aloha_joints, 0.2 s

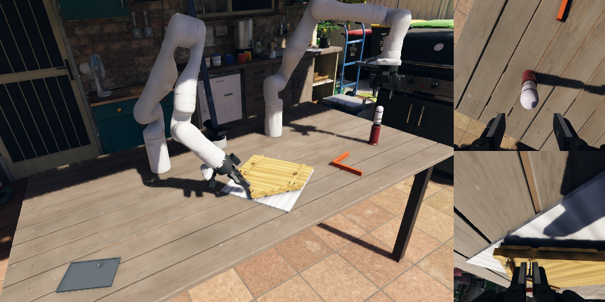R joints 25 43 27 128 -98 54 -19, 460 -109 62, 19 61 -77, -97 25 -4, 6. L joints -15 33 42 79 -21 77 117, 451 651 256, 0 0 -100, -87 -50 0, 56. Camera 1196 -535 641, -80 39 -46, 47 88 -7
[-0.260, 0.570, 0.732, 1.370, -0.372, 1.342, 2.047, 0.66, 0.435, 0.749, 0.476, 2.227, -1.708, 0.950, -0.334, 0.07]

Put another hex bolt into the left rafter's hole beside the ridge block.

[-0.260, 0.570, 0.732, 1.370, -0.372, 1.342, 2.047, 0.66, 0.432, 0.759, 0.474, 2.225, -1.716, 0.953, -0.324, 0.07]
